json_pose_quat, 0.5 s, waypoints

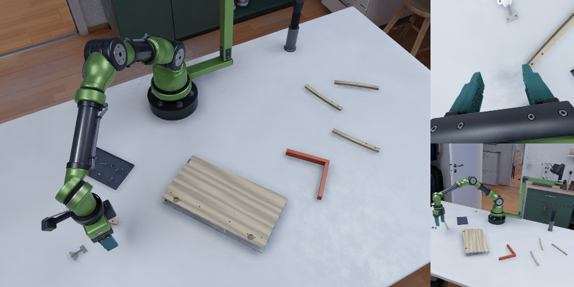R 404 -342 88, 0 5 -100, -100 -7 0, 62. Camera 854 -260 967, -53 26 -81, 45 90 0
{"arm": {"position": [0.404, -0.342, 0.088], "rotation": [0.018, -0.731, 0.682, 0.019], "gripper": 0.062}}

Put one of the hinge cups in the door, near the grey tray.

{"arm": {"position": [0.377, -0.416, 0.049], "rotation": [-0.001, -0.787, 0.617, 0.001], "gripper": 0.057}}
